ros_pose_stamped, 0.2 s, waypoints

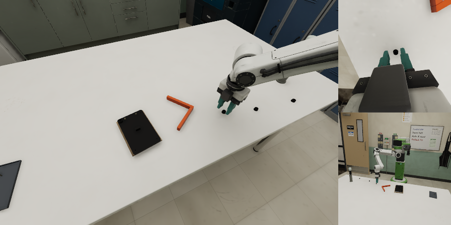R 769 -210 41, 0 0 -100, 96 27 0, 33. Base. Head -25 52. Camera 510 163 512, 56 -26 -79, -42 -91 0
pose: {position: {x: 0.7694, y: -0.2098, z: 0.0410}, orientation: {x: 0.606, y: 0.796, z: 0.001, w: 0.000}}
gripper: {position: 0.0327}
base: {forward: 0.0000, left: 0.0000, turn_left: 0.000}
head: {pan: -0.436, tilt: 0.907}

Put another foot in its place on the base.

pose: {position: {x: 0.7718, y: -0.2120, z: 0.0196}, orientation: {x: 0.606, y: 0.795, z: 0.001, w: -0.001}}
gripper: {position: 0.0277}
head: {pan: -0.435, tilt: 0.908}
